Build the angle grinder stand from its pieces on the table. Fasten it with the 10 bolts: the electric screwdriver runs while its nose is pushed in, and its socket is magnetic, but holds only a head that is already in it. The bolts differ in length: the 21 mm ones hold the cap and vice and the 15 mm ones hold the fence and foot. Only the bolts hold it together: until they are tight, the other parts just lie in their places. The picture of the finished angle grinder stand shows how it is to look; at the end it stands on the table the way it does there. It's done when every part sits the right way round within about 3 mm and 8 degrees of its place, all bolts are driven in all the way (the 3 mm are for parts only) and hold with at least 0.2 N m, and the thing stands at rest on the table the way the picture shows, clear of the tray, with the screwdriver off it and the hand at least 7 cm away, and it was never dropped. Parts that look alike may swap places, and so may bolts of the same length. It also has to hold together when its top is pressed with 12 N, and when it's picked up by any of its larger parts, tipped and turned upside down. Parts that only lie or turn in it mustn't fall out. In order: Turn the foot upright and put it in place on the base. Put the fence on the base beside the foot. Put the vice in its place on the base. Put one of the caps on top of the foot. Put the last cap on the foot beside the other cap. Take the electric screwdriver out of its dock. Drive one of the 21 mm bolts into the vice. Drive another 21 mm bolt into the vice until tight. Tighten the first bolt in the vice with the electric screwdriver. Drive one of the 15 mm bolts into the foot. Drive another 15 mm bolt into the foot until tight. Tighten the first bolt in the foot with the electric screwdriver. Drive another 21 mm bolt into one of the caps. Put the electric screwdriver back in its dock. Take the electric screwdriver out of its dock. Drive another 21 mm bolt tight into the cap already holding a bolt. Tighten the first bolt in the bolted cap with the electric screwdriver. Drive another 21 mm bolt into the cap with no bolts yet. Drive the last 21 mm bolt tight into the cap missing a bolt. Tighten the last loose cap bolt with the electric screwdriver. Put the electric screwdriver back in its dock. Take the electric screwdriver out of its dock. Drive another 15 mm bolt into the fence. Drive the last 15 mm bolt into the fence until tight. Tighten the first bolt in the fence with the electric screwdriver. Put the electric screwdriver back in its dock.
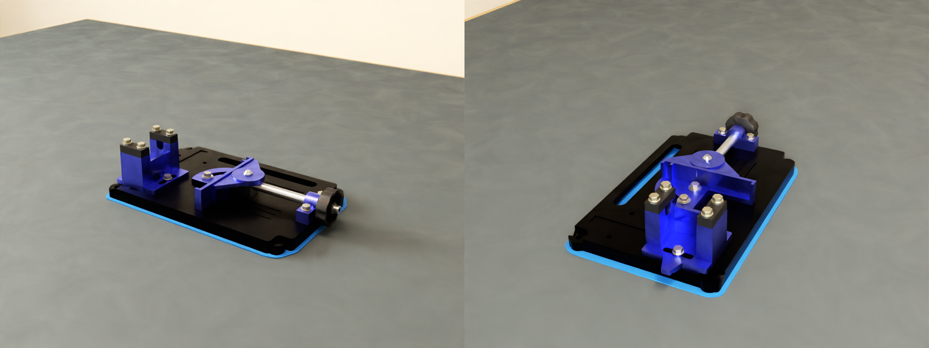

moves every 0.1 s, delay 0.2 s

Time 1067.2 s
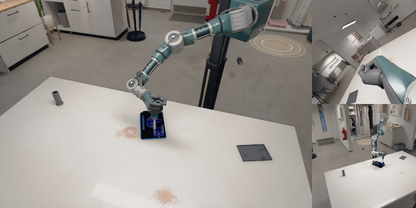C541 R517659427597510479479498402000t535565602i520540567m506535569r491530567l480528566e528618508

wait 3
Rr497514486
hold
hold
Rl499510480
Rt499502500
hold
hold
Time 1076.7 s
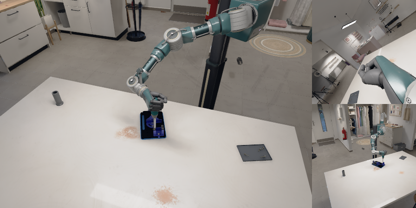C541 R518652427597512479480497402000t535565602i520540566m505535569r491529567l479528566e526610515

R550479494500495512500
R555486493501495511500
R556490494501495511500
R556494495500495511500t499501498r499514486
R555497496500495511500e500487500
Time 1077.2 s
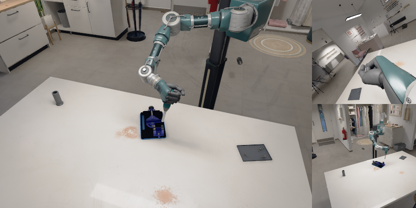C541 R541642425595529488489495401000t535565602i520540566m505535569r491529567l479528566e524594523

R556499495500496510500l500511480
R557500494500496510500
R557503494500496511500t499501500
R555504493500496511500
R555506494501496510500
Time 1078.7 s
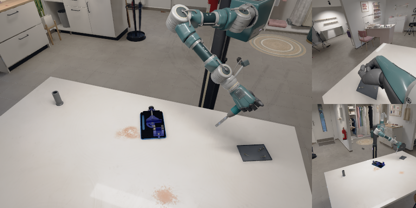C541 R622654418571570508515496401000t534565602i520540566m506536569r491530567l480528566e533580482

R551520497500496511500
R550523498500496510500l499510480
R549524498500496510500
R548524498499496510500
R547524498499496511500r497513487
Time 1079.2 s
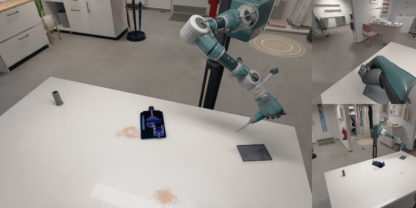C541 R647665415559580513523499403000t534565602i520540566m506536569r491530567l479529566e548590459

R547526498499495511500
R546527499500495511500
R544530500500496511500
R542532500499496511500
R539535501499495511500
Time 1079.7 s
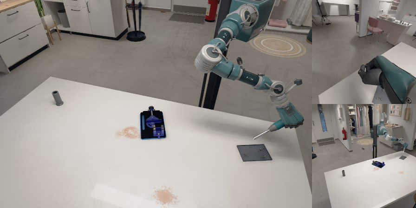C541 R670680414543589518530505405000t534565602i520540566m506536569r491530566l479529566e567616448

R535538501499495511500e547529492
R528541502499496511500r499513486
R521542502499496510500m500507487
R512537504499497508500
R505531504499498506500
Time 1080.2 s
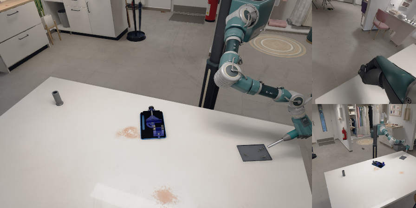C541 R688700414525595521536511407000t534565602i520540566m506536569r491530566l479529566e589631445

R501523504
R500517502e507506502
R500509501
Rl500510480
Rm499508487
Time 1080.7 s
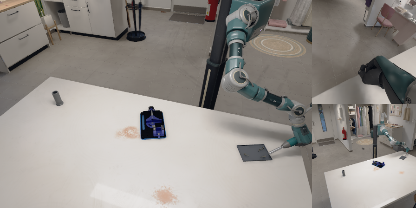C541 R690714415519596521538513409000t534565602i520540566m506536569r491530566l479529566e595636447

R500498502499500501500r498514487
hold
hold
R500498501499500501500i499506491
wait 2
Rt500501499
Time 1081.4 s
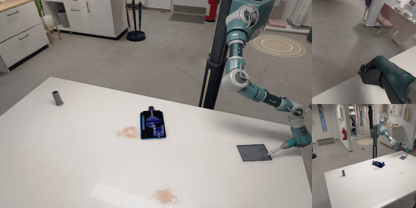C541 R690715415518596521538512408000t535565602i520540566m506536569r491530566l479529566e595636447

hold
Ri500505491
hold
Rm500508488
Rl499510481
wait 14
Rt499500499
hold
Rm499507487
Rt499501500i500506492
hold
hold
Rl500511481
hold
hold
Rr497513487
Rt500501500
R499501502l499510481
R499503502
R500504502
R500503501r498514487
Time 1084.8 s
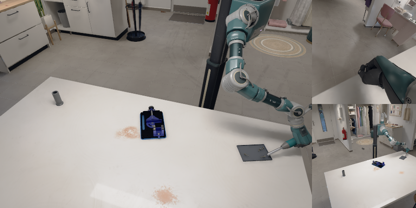C541 R690716415518596520538512408000t535565602i520540566m505536569r490530566l479529566e595637447

R500502501i501505491m500507487
R500502501
R500501502r499513487
R500501502
R500500501
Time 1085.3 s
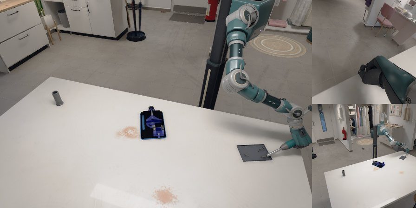C541 R690718415518596521538512408000t535565602i521540566m506536569r491530566l479529566e596638448

R500500501
R499500501t499501499
R499501502i500506491
R500501501
R501501501
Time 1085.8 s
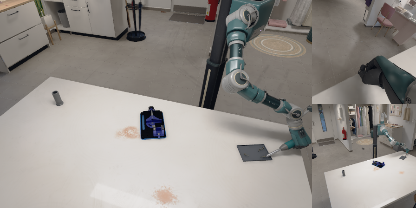C541 R690719415518596521538512408000t535565602i521540566m506536569r491530566l480529566e596638448

R500498501i499505491
hold
hold
Rr498513487
hold
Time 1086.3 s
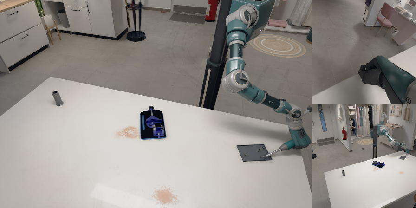C541 R690719415518596520538512408000t535565602i520540566m506536569r491530566l479529566e596638448

hold
R500498501
hold
hold
hold
hold
hold
Rt499501500
hold
hold
hold
hold
hold
Rt499501499
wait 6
R499497501
R498496500
R496497500
R496498501
R497499502
R498499502
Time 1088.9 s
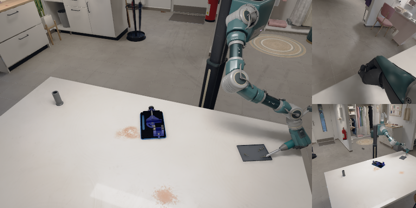C541 R689718415518596520538512408000t534565602i520540566m506536569r491530566l479529566e595638448

R498499502
R497498502
R496498502
R496499501
R496499500
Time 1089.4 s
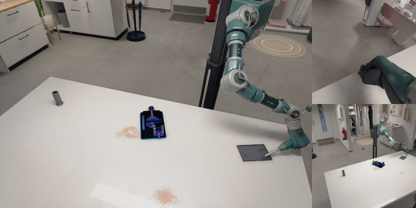C541 R687718415518596521538512408000t534565602i520540566m506536569r491530566l479529566e594638448

R496498499t499501499r498513486
R494498500
R492498500
R491498500
R492498500
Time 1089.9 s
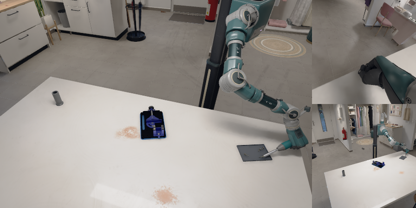C541 R685719415518596520538512408000t534565601i520540566m506536569r491530566l479529566e591637448

R492499500
R491499499
R491498499
R492498500
hold
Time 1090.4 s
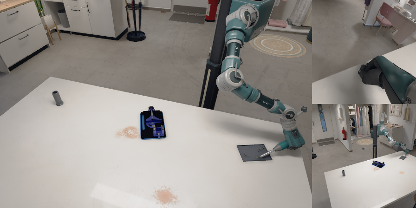C541 R681719414518596520538512408000t534565601i520540566m506536569r491530566l479529566e588636448

Rl500511481
Rt500501500r498513487
hold
Rm499507487
hold
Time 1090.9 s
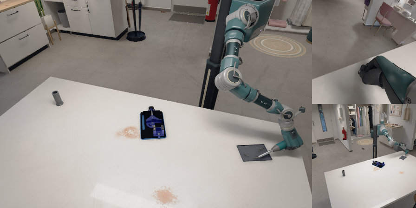C541 R679719414518596521538512408000t535565602i520540566m506536569r491530566l480529566e587635448

Rl499510481
hold
Ri499505491
hold
Rt499501499
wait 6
R500498502499499500500
hold
R499498501
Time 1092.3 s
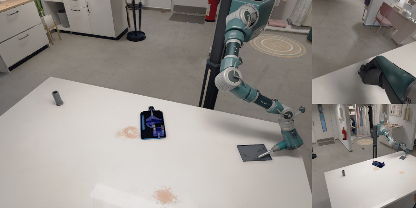C541 R679719414519596520539512409000t535565602i520540566m505536569r491530566l479529565e587635448

R498499500
R497499500m500507487
hold
R498498501
R498498500
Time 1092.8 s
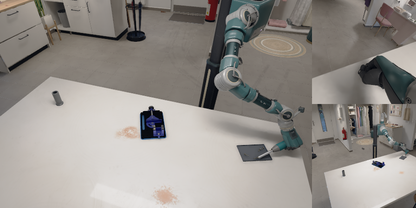C541 R678719413519596520539512409000t535565602i520540566m505536569r491530566l479529565e586635448

R497498500
R496499500
R495499501
R494498501
R492498500
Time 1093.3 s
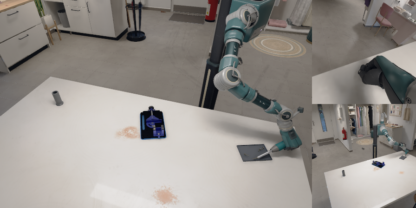C541 R677719413519596520539512409000t535565602i520540566m505536569r491530566l479529565e585635448

R491498500
R492498500
R493498500
R493499500
R492499500r499514487
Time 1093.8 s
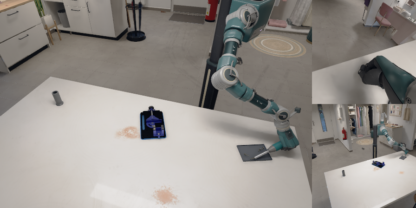C541 R673719413519596520539512409000t535565602i520540566m505536569r491530566l479529565e583633449

R492499501
R492499500
hold
hold
Rl499510482
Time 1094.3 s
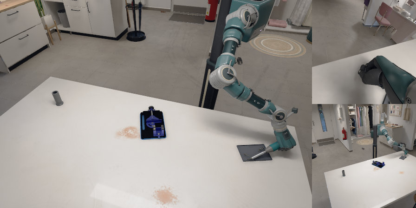C541 R669719412518596520539512409000t535565602i520540566m505536569r492530566l479529565e580632449

hold
hold
Rr498513487
hold
Ri500505490
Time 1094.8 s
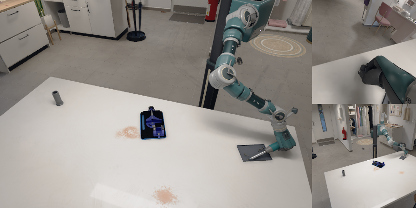C541 R669719412518596520539512409000t535565602i520540566m505536569r491530566l479529566e580632449

hold
hold
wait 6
Rl500510481
hold
hold
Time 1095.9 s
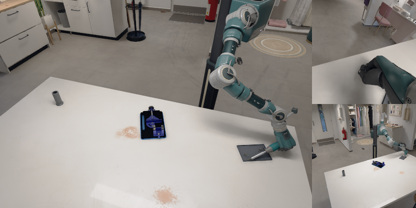C541 R669719412518596520539512409000t535565602i520540566m505536569r491530566l480529566e580632449

R500498500
R499497499t500502499r498513487
hold
R498498500
R498498502
R497498502t499501499
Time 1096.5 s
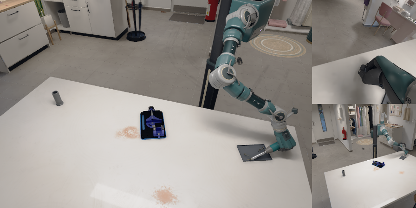C541 R669719411519596520539512409000t535566602i520540566m505536569r491530566l480529566e580632449

R496497502
R496497501
R495498501
R495498501
hold
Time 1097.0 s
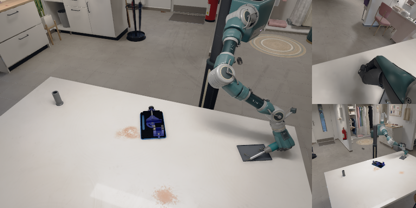C541 R667718412519596520539512409000t535566601i520540566m505536569r491530566l480529566e578631449

R499498501l499510481
R499499501
hold
R498499501
hold
R498499501
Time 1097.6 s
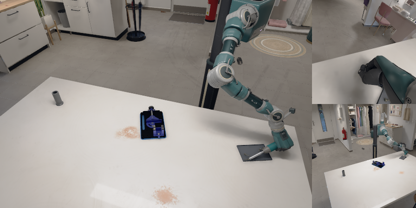C541 R666718411519596520539512409000t535566601i520540566m505536569r491530566l479529566e577630449

hold
R498499500
hold
hold
R499498501
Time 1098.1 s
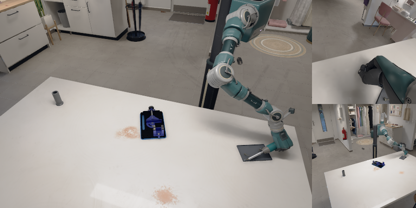C541 R665719411519596520539512409000t535566601i520540566m505536569r491530566l479529566e577630449

hold
Rt499500500
Ri499505491
hold
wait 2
Rt499501499r498513486
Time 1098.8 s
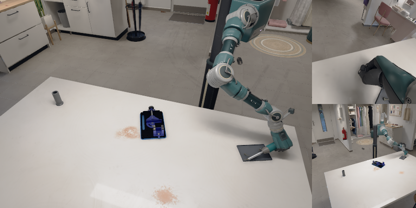C541 R665718411519596520539512409000t535565602i520540566m506536569r491530566l479529566e577630449

hold
hold
hold
Rm500508488
Ri500505491
hold
hold
Rt500501500
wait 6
Rt499502499
R499498501m499507487r498513487
hold
R498499501
R499500502
R498501505505498502500
R497501508512496505500
R496498509516494506500e511488489
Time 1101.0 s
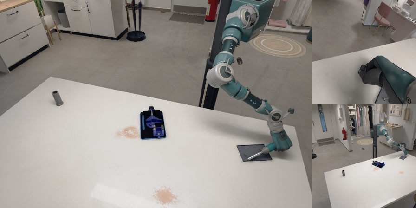C541 R665719411518596520539512409000t535566602i520540566m505536569r491530566l479529566e577630449

R496497509517494506500
R498496504508497502500m500507487
R500499499495502497500
R501500494485506494500t499501499
R502501493482507494500
